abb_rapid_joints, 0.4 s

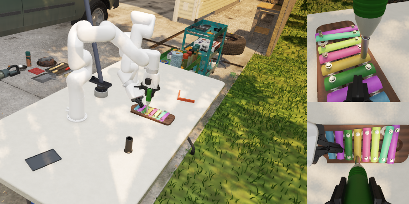R joints 8 -1 32 127 1 53 -53, 401 -37 176, 0 2 -100, 100 4 0, 36. L joints 40 11 24 152 -122 48 159, 331 -3 49, 78 -26 -56, -31 -95 1, 0. Camera 1058 -1475 1010, -35 80 -49, 88 46 12
T_ROB_R: MoveAbsJ [7.9,-0.8,32.4,126.9,1.4,53.3,-52.8], vmax, fine, tool0;
T_ROB_R: g_MoveTo 35.6;
T_ROB_L: MoveAbsJ [40.3,10.9,23.9,151.7,-121.8,47.7,158.7], vmax, fine, tool0;
T_ROB_L: g_MoveTo 0.0;

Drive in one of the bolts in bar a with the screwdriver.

T_ROB_R: MoveAbsJ [7.9,-0.4,32.4,127.5,1.2,52.7,-52.6], vmax, fine, tool0;
T_ROB_R: g_MoveTo 25.6;
T_ROB_L: MoveAbsJ [40.1,11.5,23.7,151.8,-121.9,47.6,158.7], vmax, fine, tool0;
T_ROB_L: g_MoveTo 0.7;
